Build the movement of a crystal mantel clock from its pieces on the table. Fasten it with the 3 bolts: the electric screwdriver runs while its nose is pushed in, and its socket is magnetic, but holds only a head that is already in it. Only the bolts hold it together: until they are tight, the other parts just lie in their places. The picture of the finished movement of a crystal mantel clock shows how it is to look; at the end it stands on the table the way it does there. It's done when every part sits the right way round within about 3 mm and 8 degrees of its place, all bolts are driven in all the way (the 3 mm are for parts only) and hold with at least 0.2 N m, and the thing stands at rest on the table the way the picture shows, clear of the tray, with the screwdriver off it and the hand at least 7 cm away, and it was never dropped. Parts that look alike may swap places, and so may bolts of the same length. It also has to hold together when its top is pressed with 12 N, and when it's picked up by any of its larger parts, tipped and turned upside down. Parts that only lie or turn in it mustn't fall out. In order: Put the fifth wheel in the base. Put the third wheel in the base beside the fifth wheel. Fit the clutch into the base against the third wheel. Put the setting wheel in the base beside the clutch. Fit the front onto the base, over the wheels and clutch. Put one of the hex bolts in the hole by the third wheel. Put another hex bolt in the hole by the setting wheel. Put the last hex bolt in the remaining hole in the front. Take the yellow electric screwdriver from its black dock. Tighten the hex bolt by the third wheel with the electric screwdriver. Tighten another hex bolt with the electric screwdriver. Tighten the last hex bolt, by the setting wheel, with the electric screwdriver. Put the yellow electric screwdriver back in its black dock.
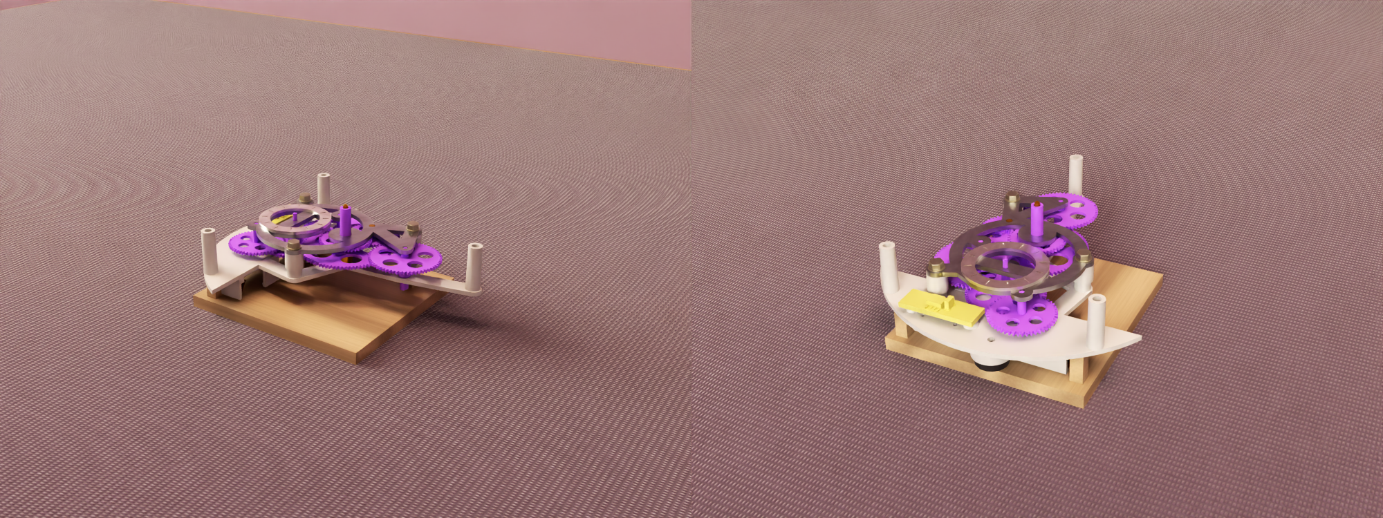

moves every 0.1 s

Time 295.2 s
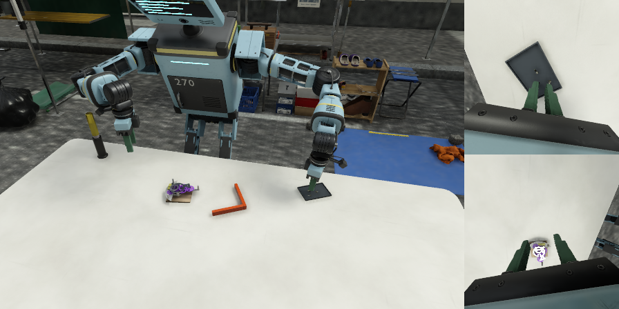C536 R408654472500600498490502600048e355614527 L580700464497600502453501412013e596617533

L501507502500505500500
L502511502500507500500e499500498
L502514502500508500500
L501512500499506500500
L501509501
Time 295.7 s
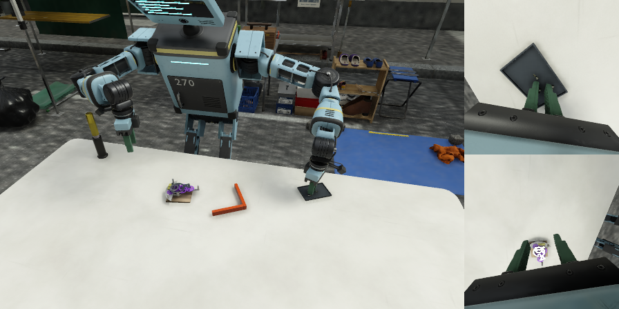C536 R408654472500600498490501600048e355614527 L580706464497600502443500418013e595618532

L501505501500501500500
hold
L500501500
L500501500500500500487
hold
hold
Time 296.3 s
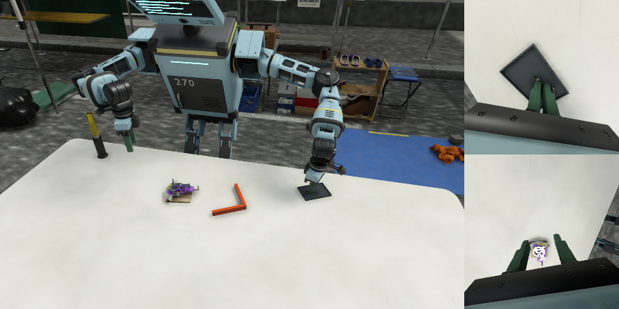C536 R408654472500600498490502600048e355614527 L580707465497600502443500418006e595618532

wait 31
L500499500
L499495500
L498486499
L495479500500502501500
L485480500498506503500
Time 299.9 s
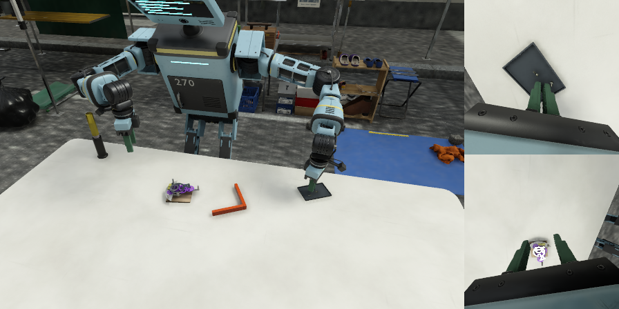C536 R408654472500600498490502600048e355614527 L579701465497600502442500419006e596616534

L473485500497511506500
L461490500496516508500
L453495501494520509500
L450497501492521509500
L450497502492521509500
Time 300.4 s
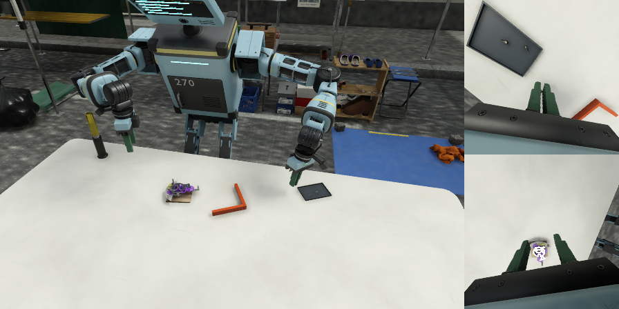C536 R408654472500600498490501600048e355614527 L558696465483598495421483441006e597616534

L451497502491521509500
L451496502490521508500
L450496503490521508500e496503493
L450497502489520508500
L451496501488520507500
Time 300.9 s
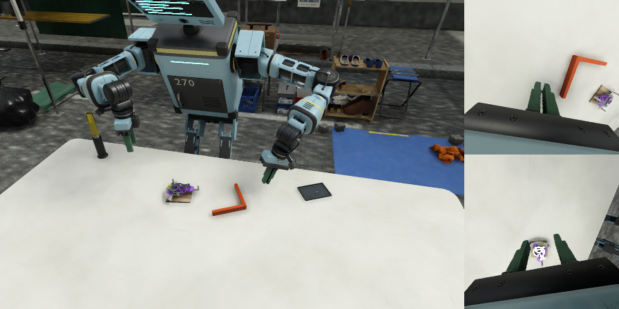C536 R408654472500600498490502600048e355614527 L533694466466593488409464477006e595618531

L451497501487520507500
L451496500486519507500
L451496500486518506500
L451495501485518506500
L451494502484518506500e488510486
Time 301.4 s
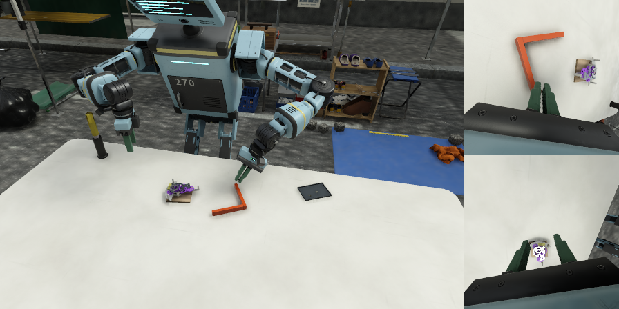C536 R408654472500600498490501600048e355614527 L505692466450584481414453521006e589625525

L451494501483517505500
L451495500483516505500
L451496501483516505500
L452496501482516505500
L453495501481515504500
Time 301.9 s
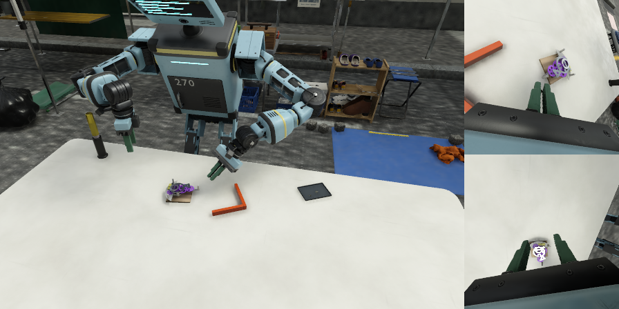C536 R408654472500600498490502600048e355614527 L478689467435571474432460561006e579634516

L453495501480514504500
L452496502480513504500
L452497502480512503500
L453499502480511503500
L455501503481510503500e470518491
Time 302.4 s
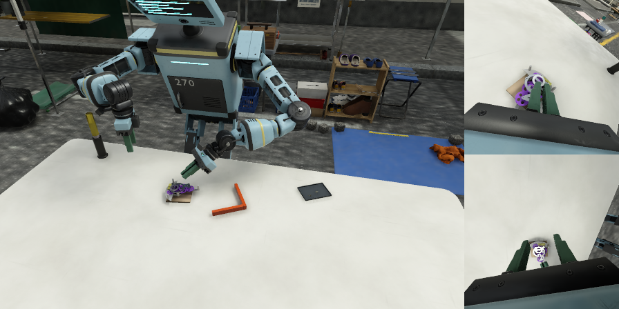C536 R408654472500600498490501600048e355614527 L451687467423556469454485587006e564645510

L465506503484508502500e475512492
L477510502489505502500e482508495
L489512501495503501500
L497510500
L500506500
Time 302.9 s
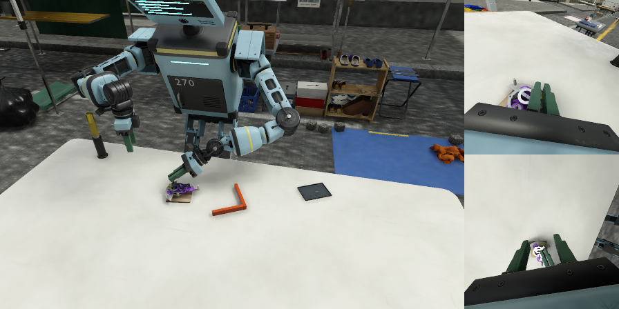C536 R408654472500600498490502600048e355614527 L437691469418546467464503593006e555649507

hold
L500501500
hold
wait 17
L500501500
L501503501
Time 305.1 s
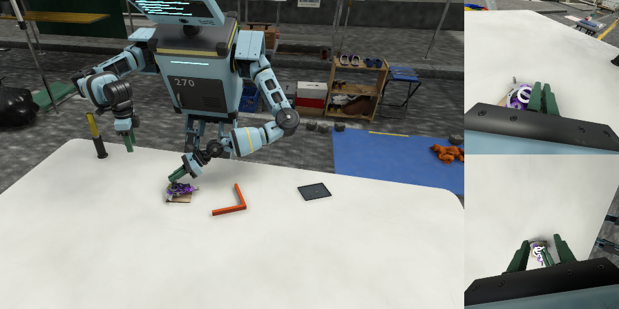C536 R408654472500600498490502600048e355614527 L437692469418546467464503593006e555650507

L501504501
L501503500
L500502500
L500502500
hold
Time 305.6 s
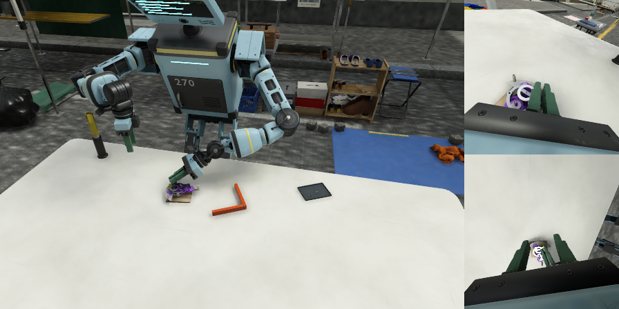C536 R408654472500600498490502600048e355614527 L437694469418546467464503593006e555650508

L499501500
hold
L499500500
hold
L500501500
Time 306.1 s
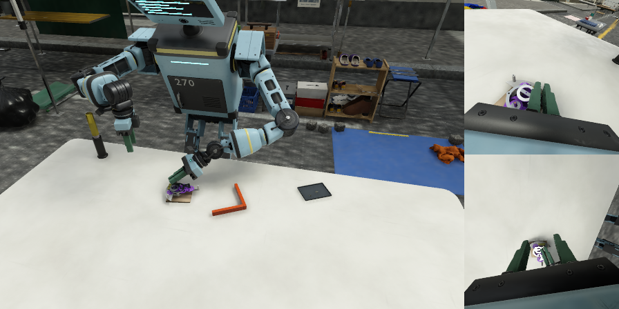C536 R408654472500600498490502600048e355614527 L437694469418546467464503593006e555650508

L500502500
L500502500
hold
hold
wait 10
L500500500500500500514
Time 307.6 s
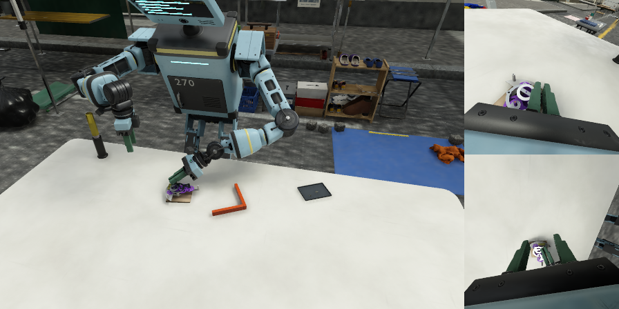C536 R408654472500600498490502600048e355614527 L437695469418546467464503593006e555651508

L500500500500500500505
hold
hold
hold
hold
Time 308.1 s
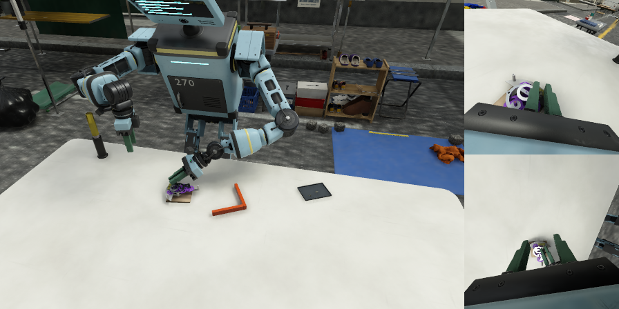C536 R408654472500600498490502600048e355614527 L437695469418546467464503593011e555651508

hold
hold
hold
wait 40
L500499500
L500496500
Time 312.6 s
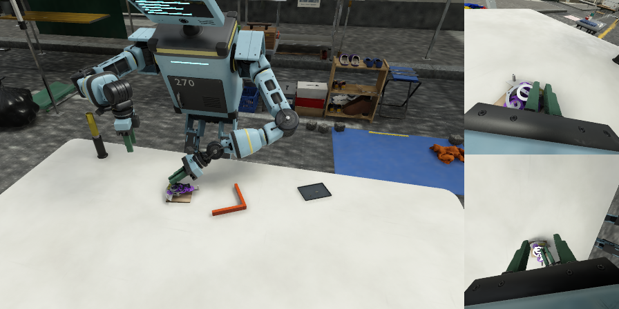C536 R408654472500600498490502600048e355614527 L437694469418546467464503593011e555651508

L502492500
L504488498502498501500
L508486495506495501507
L512487491512491502500
L517490486517486503500
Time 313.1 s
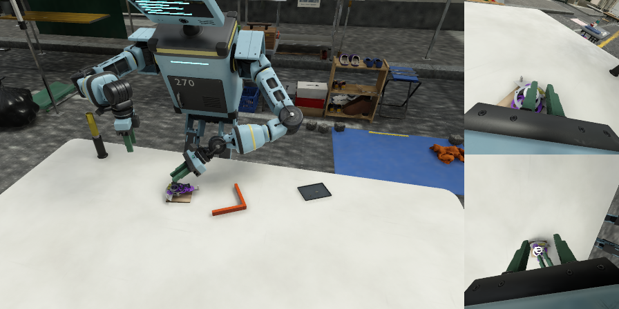C536 R408654472500600498490502600048e355614527 L442688466420549465454489588018e558647507

L521496484519483503500
L523499484520482503500
L524499484521481504500
L525498485521480504500
L526500486520480504500
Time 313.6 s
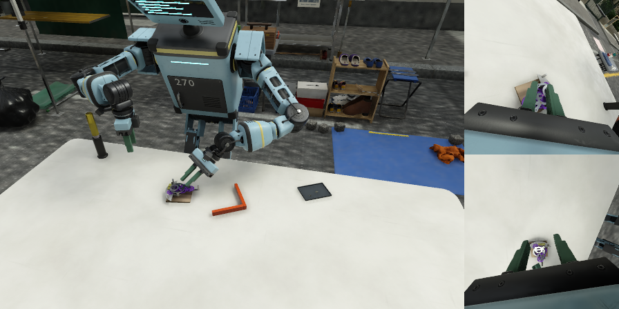C536 R408654472500600498490502600048e355614527 L455687457430559459430456556018e564646510

L525500487519479505500
L526501487519479505500
L526501488518479505500e507503508
L526501489518478505500
L527502491518478505500
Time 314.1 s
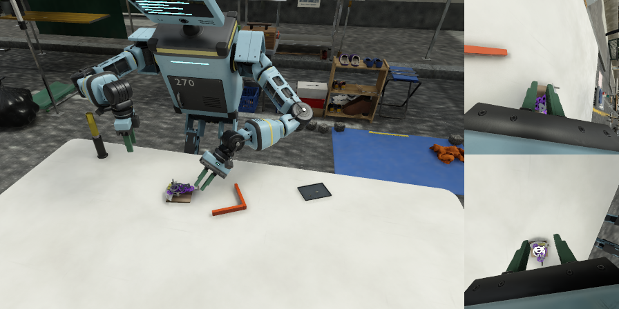C536 R408654472500600498490502600048e355614527 L468688451441567455422438510018e568647514

L527501491517478506500
L527502491516477506500
L527502491515476506500
L527502492515476506500
L527501493515476506500
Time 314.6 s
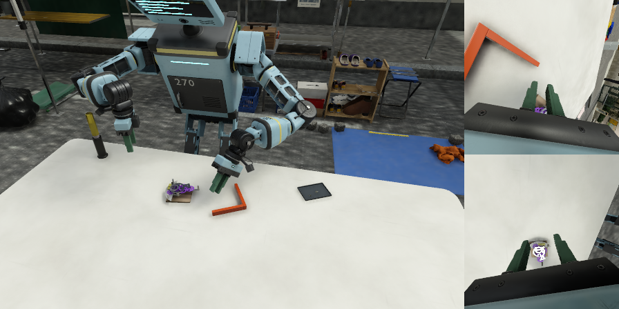C536 R408654472500600498490502600048e355614527 L485689446454576454440435453018e572646517

L527502494515476507500
L527502496514476507500
L526502497513476506500
L526502497513475506500
L528503496513474507500
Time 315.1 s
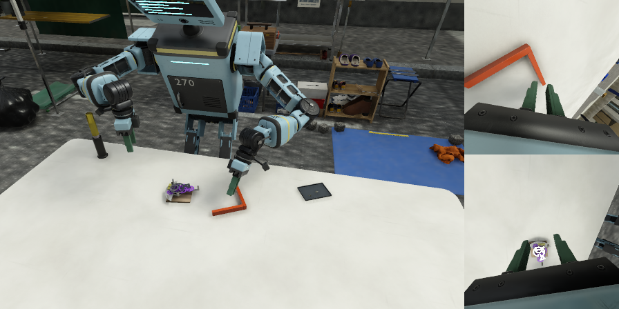C536 R408654472500600498490502600048e355614527 L498690444464582455475445420018e576646520

L528504498512474507500
L527504499511474507500
L527503499511474506500
L527503500511474506500
L525502501510474507500
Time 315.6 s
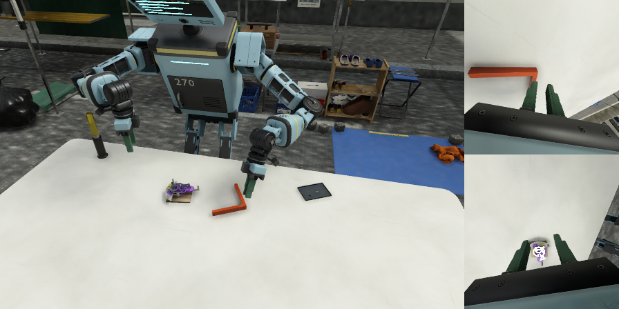C536 R408654472500600498490502600048e355614527 L515692444476588459530467411018e579645524

L524502502509473507500
L525502502509473506500
L526503502509473506500
L525502502509473506500
L524503502508472506500
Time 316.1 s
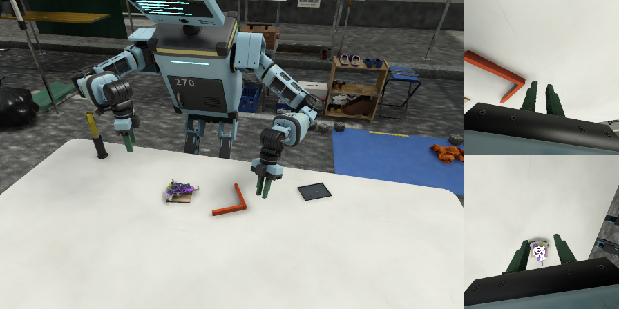C536 R408654472500600498490502600048e355614527 L529693446485592464575487435018e582644527

L524502502507472506500
L524502503507472505500
L522502504507472505500
L521501504507472505500e505496503
L522501504506472505500
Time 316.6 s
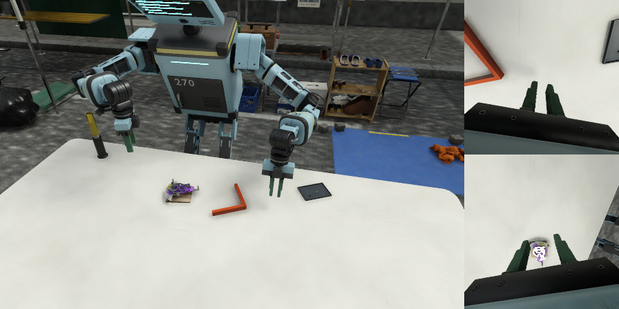C536 R408654472500600498490501600048e355614527 L541694447493595471598502482018e584643529

L522501504506472505500
L522502505505472505500
L522502505505471505500
L522502506505471504500
L521501506505472504500
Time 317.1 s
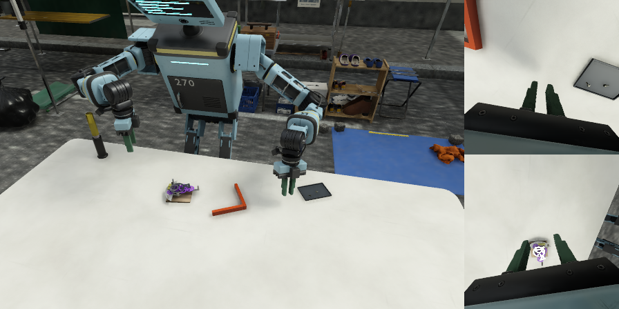C536 R408654472500600498490502600048e355614527 L553695450498598478592510537018e586643532

L521502507505472504500
L521502507504471503500
L520501507504471503500
L520501507504471503500
L520502508503471503500
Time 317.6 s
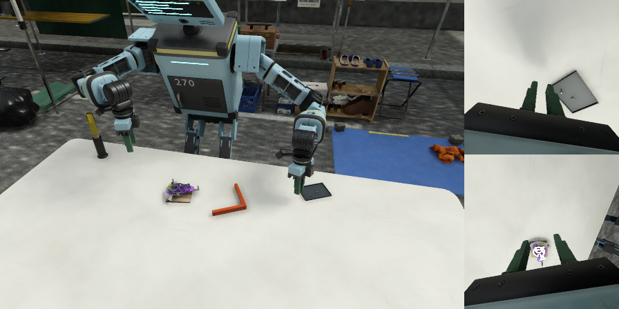C536 R408654472500600498490502600048e355614527 L564696454502599486558510581018e588643534

L519502509503471502500
L519501509504471502500
L518501509504472502500
L518502510503472502500
L517502510503471502500
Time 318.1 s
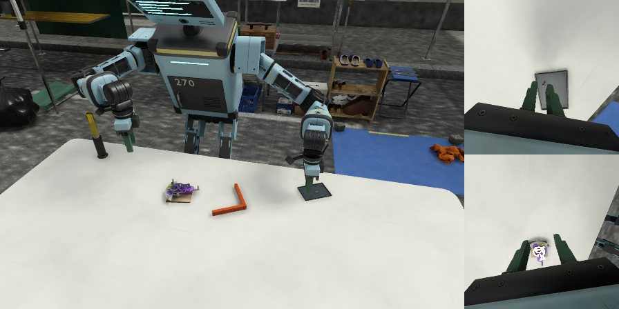C536 R408654472500600498490502600048e355614527 L574697459503600494506506600018e589643538

L516502510503471501500e503498504
L515503510503472501500
L515503509503473501500
L512505508503477500500
L508506505502485500500
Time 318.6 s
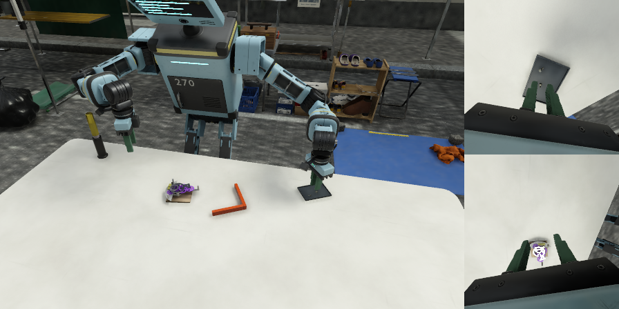C536 R408654472500600498490502600048e355614527 L581698463503600501461501592018e590643540

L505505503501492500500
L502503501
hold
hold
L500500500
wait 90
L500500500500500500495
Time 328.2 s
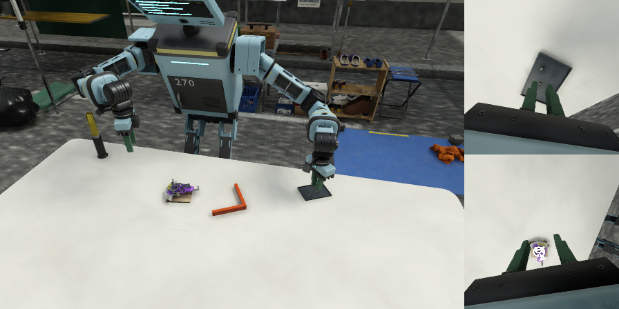C536 R408654472500600498490502600048e355614527 L583700464503600502455500589018e590644540

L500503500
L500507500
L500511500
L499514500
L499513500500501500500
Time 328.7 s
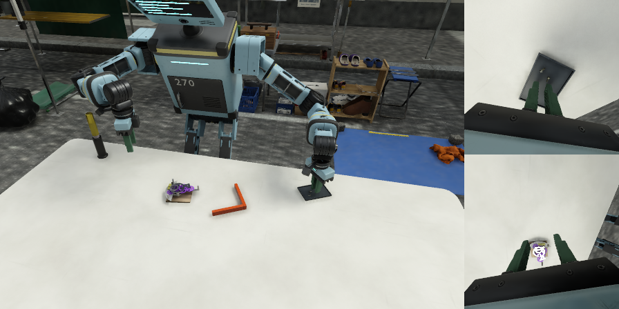C536 R408654472500600498490502600048e355614527 L583704464503600502455500589013e589646540

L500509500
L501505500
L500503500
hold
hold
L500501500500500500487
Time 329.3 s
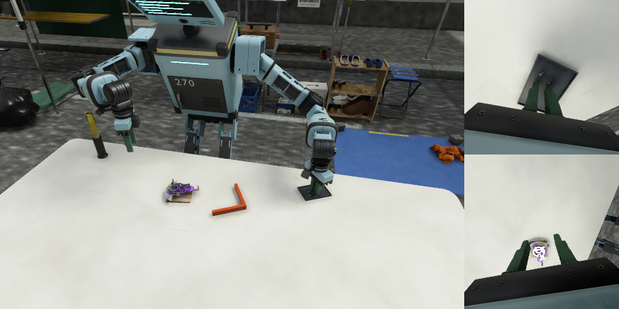C536 R408654472500600498490502600048e355614527 L583707464503600502455500590013e588647540

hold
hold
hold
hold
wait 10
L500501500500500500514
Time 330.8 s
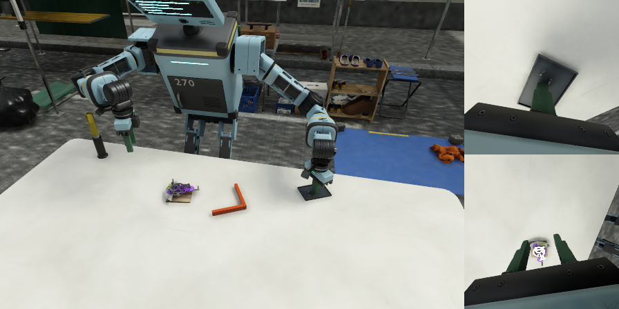C536 R408654472500600498490502600048e355614527 L583707464503600501455500590000e588647540

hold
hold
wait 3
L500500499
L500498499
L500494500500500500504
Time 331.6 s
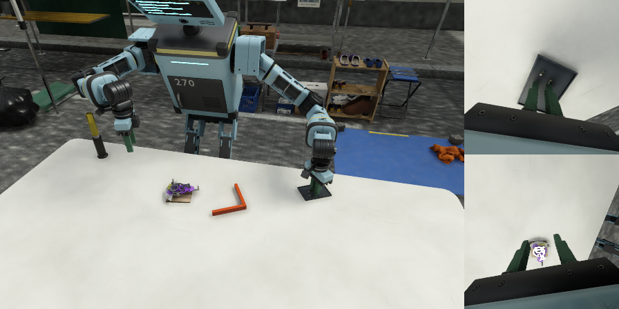C536 R408654472500600498490501600048e355614527 L583707464503600502455500590014e588647540

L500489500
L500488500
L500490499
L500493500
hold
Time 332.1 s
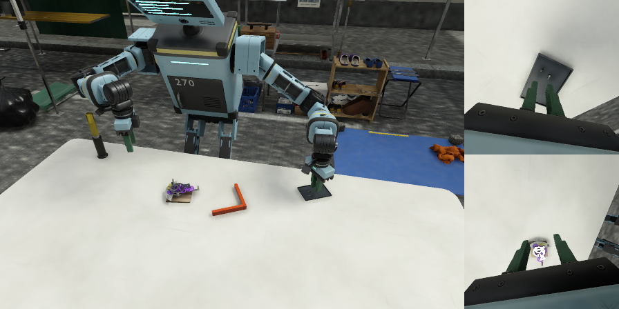C536 R408654472500600498490502600048e355614527 L582701464503600501455500590018e589645540

hold
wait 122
L500499500
L499496500500501500500
L497493500500504500500
L491492500500510500500
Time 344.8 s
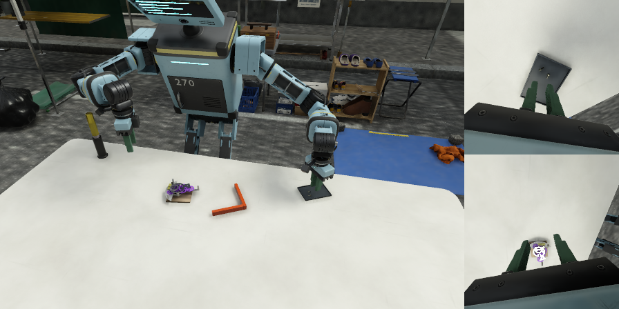C536 R408654472500600498490502600048e355614527 L582700464503600501458500591018e590644540

L487494500500514500500
L486498501500516500500
L487503501500515500500
L491505500500509500500
L496504500500504500500
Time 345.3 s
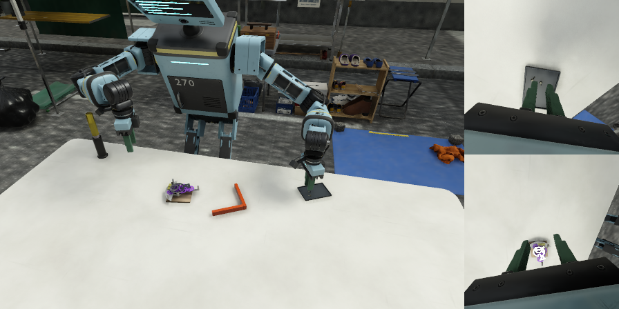C536 R408654472500600498490501600048e355614527 L575699464503600501481500598018e589644540

hold
hold
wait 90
L500500500500500500493
L502503500500497501500
L504507501500494502500
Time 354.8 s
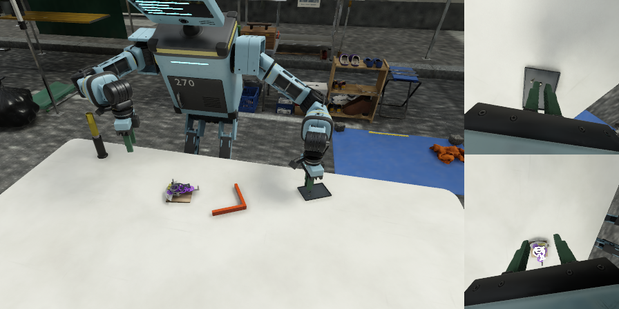C536 R408654472500600498490502600048e355614527 L575700464503600500481500598011e589644540

L507511502499491502500
L509514502499489502500
L507512501500492501500
L503509501500496501500
L501505500
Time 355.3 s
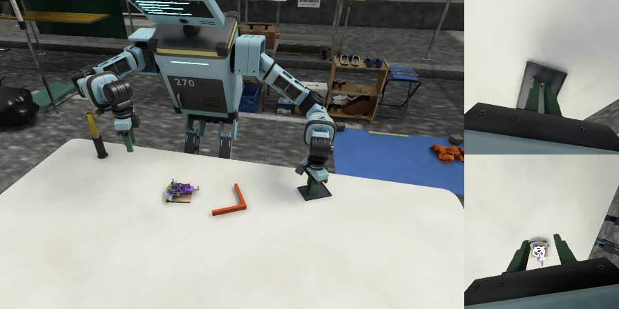C536 R408654472500600498490502600048e355614527 L579706465499600500467500594011e589647542

L500503500
L500502500
hold
L500501500500500500489
hold
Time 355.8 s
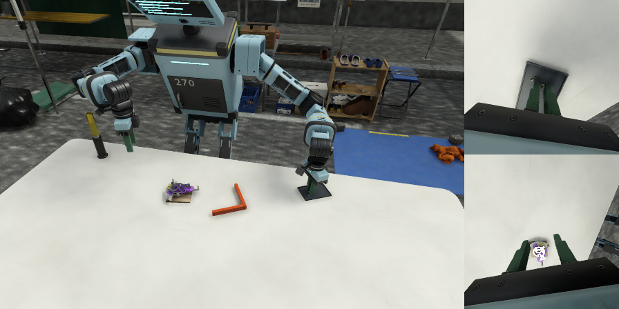C536 R408654472500600498490502600048e355614527 L579707465499600500467500594007e589647542

hold
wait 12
L500500501
L500499501
L500498502
L500498504
